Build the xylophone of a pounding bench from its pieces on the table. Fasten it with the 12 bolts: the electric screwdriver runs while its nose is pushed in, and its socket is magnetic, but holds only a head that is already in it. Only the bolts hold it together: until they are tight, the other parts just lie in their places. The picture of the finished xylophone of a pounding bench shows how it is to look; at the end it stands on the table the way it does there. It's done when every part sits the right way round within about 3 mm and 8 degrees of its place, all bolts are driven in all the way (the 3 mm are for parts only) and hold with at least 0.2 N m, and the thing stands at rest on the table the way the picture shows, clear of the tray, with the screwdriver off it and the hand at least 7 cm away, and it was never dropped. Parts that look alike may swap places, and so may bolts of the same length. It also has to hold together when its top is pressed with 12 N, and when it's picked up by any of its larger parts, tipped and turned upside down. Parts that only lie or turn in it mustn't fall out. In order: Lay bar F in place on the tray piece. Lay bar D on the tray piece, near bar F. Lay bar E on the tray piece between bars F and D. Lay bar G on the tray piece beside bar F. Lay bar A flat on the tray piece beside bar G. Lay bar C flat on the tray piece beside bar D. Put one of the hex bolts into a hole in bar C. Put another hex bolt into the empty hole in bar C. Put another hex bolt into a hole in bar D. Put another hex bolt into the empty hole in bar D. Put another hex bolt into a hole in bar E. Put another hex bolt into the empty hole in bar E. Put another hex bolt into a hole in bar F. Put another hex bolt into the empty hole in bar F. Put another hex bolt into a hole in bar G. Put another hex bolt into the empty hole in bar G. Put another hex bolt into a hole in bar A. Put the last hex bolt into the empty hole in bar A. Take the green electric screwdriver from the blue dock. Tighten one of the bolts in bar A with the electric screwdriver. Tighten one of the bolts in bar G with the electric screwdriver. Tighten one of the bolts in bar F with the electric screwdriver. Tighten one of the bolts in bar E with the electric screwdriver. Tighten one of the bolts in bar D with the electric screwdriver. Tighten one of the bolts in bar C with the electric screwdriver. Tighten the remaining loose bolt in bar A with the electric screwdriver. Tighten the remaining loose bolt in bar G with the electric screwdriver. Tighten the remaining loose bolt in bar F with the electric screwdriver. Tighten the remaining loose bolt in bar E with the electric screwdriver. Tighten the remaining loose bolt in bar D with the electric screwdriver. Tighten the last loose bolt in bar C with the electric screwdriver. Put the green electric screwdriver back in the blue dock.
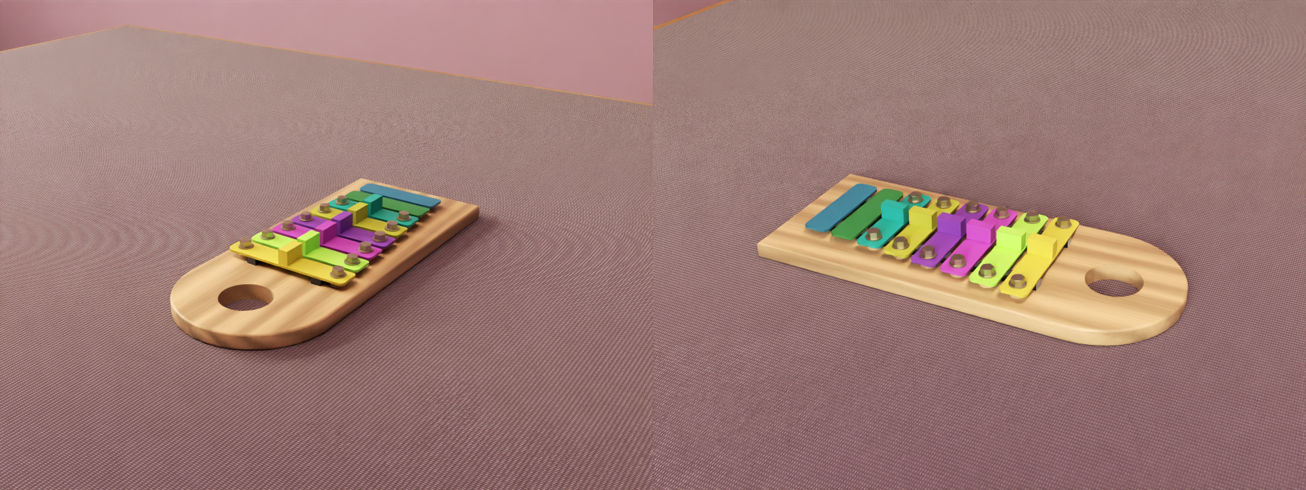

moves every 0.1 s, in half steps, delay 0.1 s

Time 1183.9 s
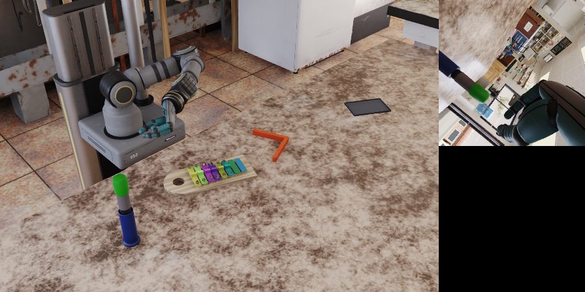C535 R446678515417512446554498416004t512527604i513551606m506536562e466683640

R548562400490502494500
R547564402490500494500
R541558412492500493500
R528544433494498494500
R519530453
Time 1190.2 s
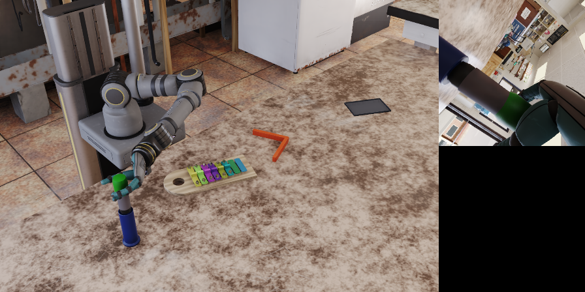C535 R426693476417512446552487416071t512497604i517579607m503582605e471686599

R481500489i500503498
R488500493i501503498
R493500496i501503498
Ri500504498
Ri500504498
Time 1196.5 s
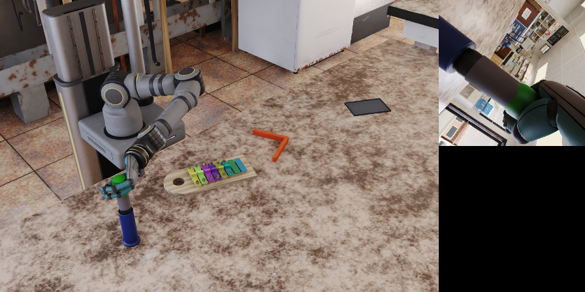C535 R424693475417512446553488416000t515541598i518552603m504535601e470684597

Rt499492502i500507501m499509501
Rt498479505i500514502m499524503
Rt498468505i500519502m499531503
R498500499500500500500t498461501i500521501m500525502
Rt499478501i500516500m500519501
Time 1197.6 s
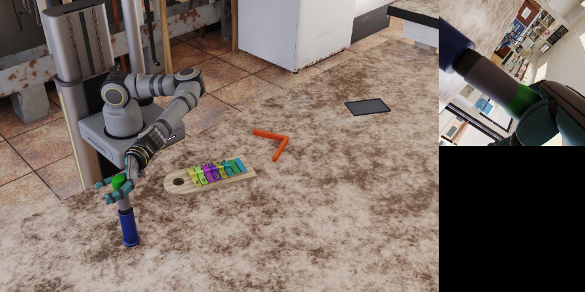C535 R424693475417512446553487416060t513503604i518577605m503575605e470685597

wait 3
R501500498
R503498499
hold
hold
R501500498
hold
hold
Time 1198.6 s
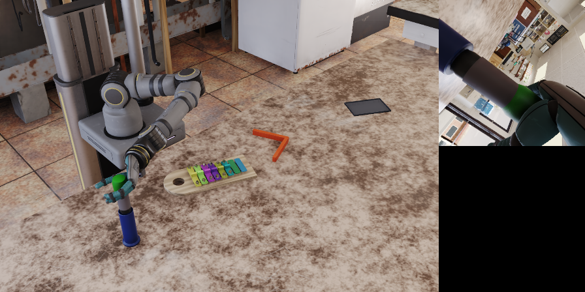C535 R424692475417512446553487416060t513503604i518576605m503575605e470685597

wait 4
Rt500504500i500497500m500496500
Rt500505500i500496500m500495500
Rt500505500i500496500m500495500
Rt500505500i500496500m500495500
Rt500505500i500495500m500495500
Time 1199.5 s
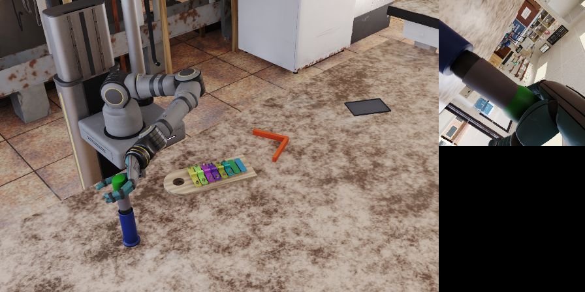C535 R424693474417512446553487416049t513508604i518571605m503570605e470685597

Rt500505500m500495500
Rt500504500i500495500m500495500
Rt500504500i500495500m500495500
Rt500504500i500495500m500495500
Rt500504500i500495500m500495500
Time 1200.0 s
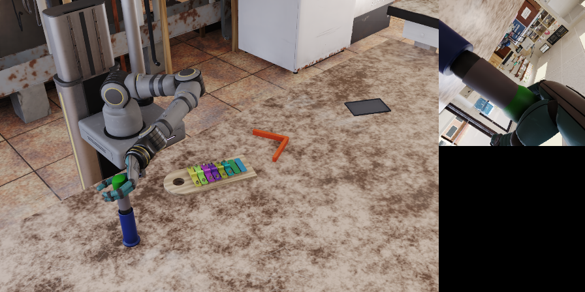C535 R424693474417512446553487416037t513514604i517565605m503562605e470685597

Rt500504500i500494500m500495500
Rt499504500i500495500m500495500
Rt499504500i500494500m500495500
Rt500504500i500494500m500495500
Rt500504500i500494500m500495500
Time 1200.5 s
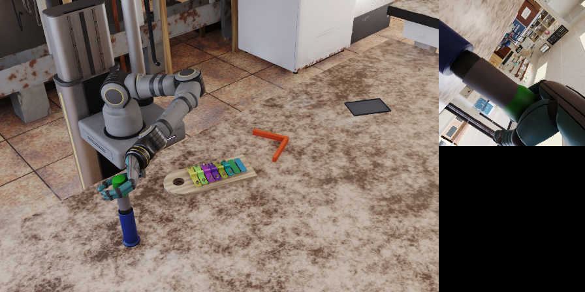C535 R424693474417512446553487416022t513520605i517555606m503554605e470685597

Rt500505500i500494500m500495500
Rt500505500i500494500m500495500
Rt500505500i500494500m500495500
Rt500499500i500500499m500495500
Rm500495500
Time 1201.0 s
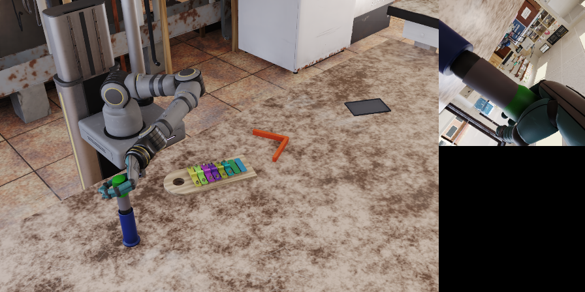C535 R424693474417512446553487416009t513525605i518549606m503546605e470685597

Rt500504499i500496499m500499499
Rt502518495i499488497m501497498
Rt503529488i499480492m501493495
Rt504530485i499479489m501491495
Rt503522488m500494496
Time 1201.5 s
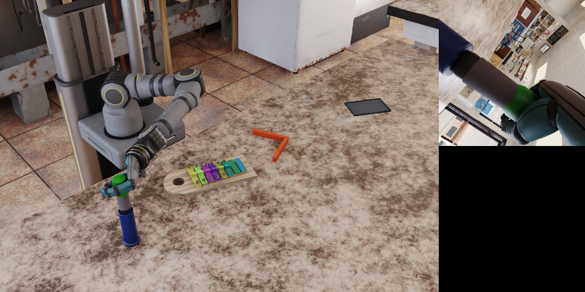C535 R424693474417512446553488416000t513537601i517543604m504541602e470685597

Rt503519490i499480489
hold
Rt503518491
hold
hold
hold
hold
hold
hold
hold
hold
Rt503517491
hold
hold
hold
hold
hold
Rt503517492
hold
Ri498480488
hold
hold
Rt504518491i498481489
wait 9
Ri498480488
hold
hold
hold
hold
hold
hold
hold
R498498499t504517492
R498490499
R498480499
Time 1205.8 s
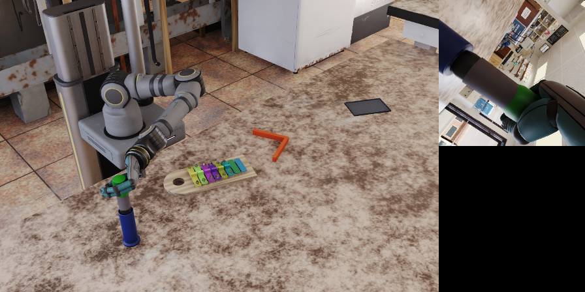C535 R424693474417512446553487416000t512537601i518542603m503539601e470685597

R499460502
R499440502m501497499
R500420500
R500406500
R500398500m500496498
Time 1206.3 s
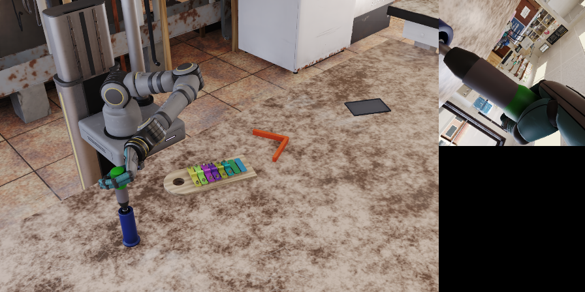C535 R424684475417512446553488416000t513537601i518542603m504539602e469679598

R499396502
R502402508504502498500
R507414516509506496500
R514432532516510496500e482458522
R519450546523516493500t503519491i498478487m499496497
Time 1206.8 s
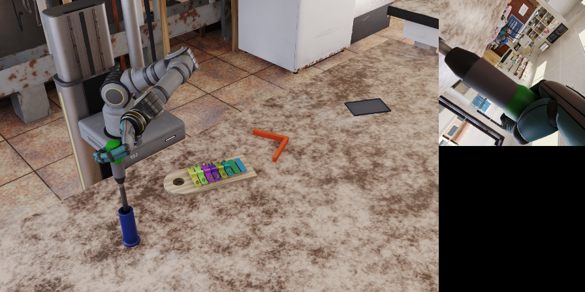C535 R425665476416513447552489415000t513537601i518542603m505539602e464665599

R526468562529520490500
R531482572536526487500m500496498
R534500579537528485500
R534514579538530483500t505518491
R534528572535530484500
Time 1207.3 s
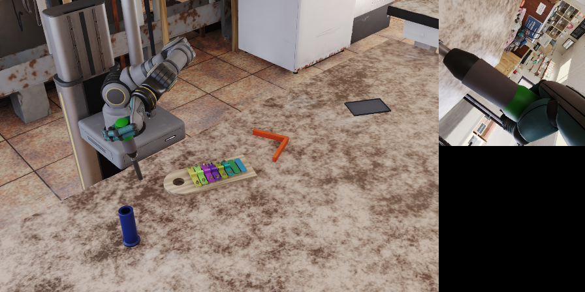C535 R430659488411528463539503408000t512537601i518541603m503538601e462661605

R530538562531528483500
R522540548524524487500
R516536535518518490500t504518492
R508524521
hold
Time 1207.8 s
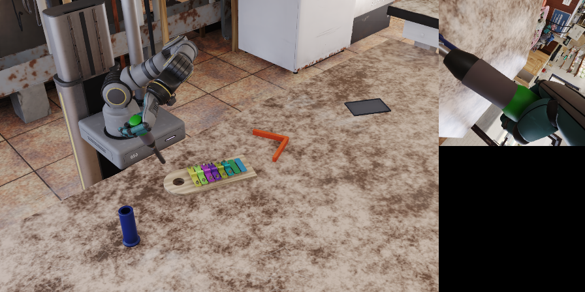C535 R435666501410541485524519405000t513537601i518542603m503537601e462661607

Rt504519491
hold
hold
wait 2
R500498500501500498500 B500502500
B500510500
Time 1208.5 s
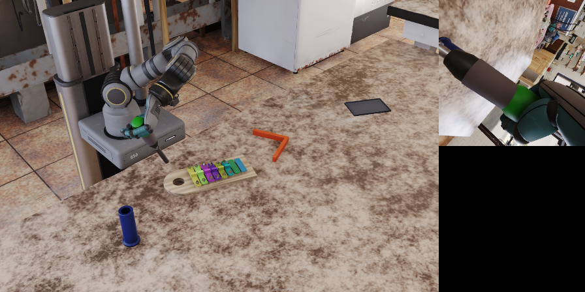C535 R436668502410543488522521405000t513537601i518541603m503537601e463661607

B500520500
R503498502501500498500 B500531500
B500541500
B500549500
B500556500
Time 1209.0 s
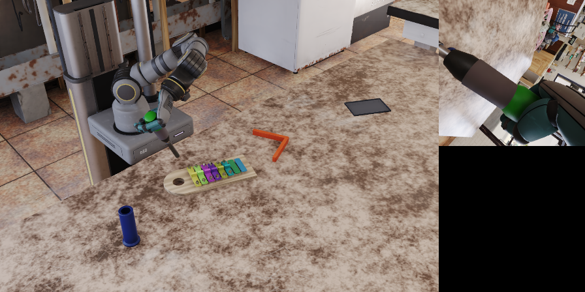C535 R447668512411543489522521405000t513537601i518541603m503537601e476661619

B500562500
B499566500
B499568500
B500568500
B500567500
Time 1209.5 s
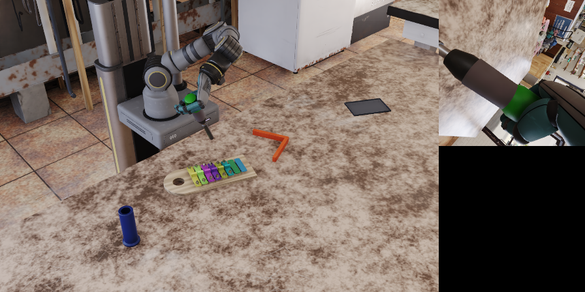C535 R470668533411543488522521405000t513537601i518541603m503537601e496661637

Ri498478486 B500564500
B500559500
B500552500
B500544500
B500536500
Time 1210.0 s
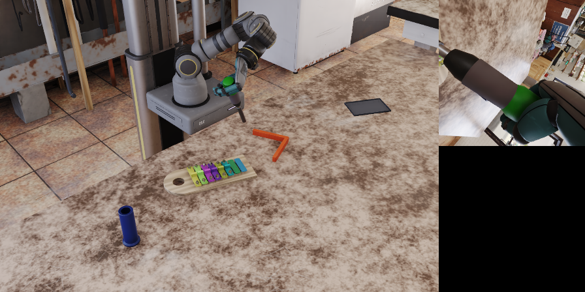C535 R495668555411543488522521405000t512537601i518541603m503537601e521661659

B500526500
B500515500
hold
hold
Rt505518492
